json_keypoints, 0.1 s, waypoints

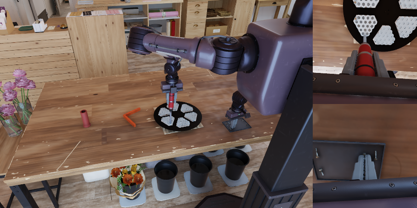R 367 -82 775, 0 0 -100, -21 98 0, 2. L 439 293 965, 0 0 -100, 0 -100 0, 29. Base. Camera -520 563 1644, 80 -16 -58, -20 -98 -1
{"right": {"points": [366.4, -82.3, 895.4, 369.1, -93.0, 775.4, 364.6, -71.8, 775.4]}, "left": {"points": [438.7, 292.9, 1085.4, 438.8, 268.2, 965.4, 438.8, 317.6, 965.4]}, "base": [0.0, 0.0, 0.000]}

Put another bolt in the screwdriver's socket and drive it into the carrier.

{"right": {"points": [368.1, -86.1, 921.1, 371.9, -90.5, 800.8, 365.5, -71.6, 801.6]}, "left": {"points": [438.5, 292.2, 1082.6, 439.0, 282.3, 962.6, 439.0, 302.6, 962.6]}, "base": [-0.1, -0.7, 0.000]}
